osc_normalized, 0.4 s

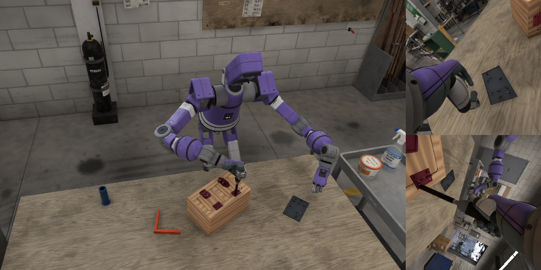R 635 -126 303, 90 28 -34, -33 94 -8, 0, tips 65 96 78, 21 30 72, 6 27 61, -11 24 59. L 629 286 131, 0 1 -100, -77 64 0, 7, tips 17 -31 107, 18 -62 108, 7 -43 74, -10 -40 66. Base. Camera 1488 -604 1386, -73 22 -64, 27 96 3

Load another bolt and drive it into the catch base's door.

[-0.004, -0.015, 0.000, 0.000, 0.000, 0.000, 1.00, 0.000, 0.000, 0.000, 0.000, 0.000, 0.000, 0.000, 0.000, 0.000, 0.000, 0.000, 0.000, 0.000, 0.000, 0.000, 0.000, 0.000, 0.000, 0.84, 0.000, 0.000, 0.000, 0.000, 0.000, 0.000, 0.000, 0.000, 0.000, 0.000, 0.000, 0.000, 0.000, 0.000, 0.000]
